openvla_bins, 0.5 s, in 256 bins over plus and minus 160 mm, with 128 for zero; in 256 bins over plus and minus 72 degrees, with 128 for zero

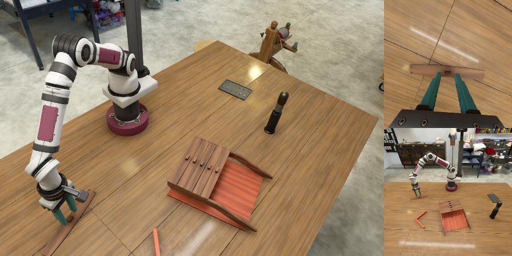R -367 257 803, -9 69 72, -35 66 -67, 34. Camera 829, 8 -69 -72

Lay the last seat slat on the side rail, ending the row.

126 137 139 128 128 128 108
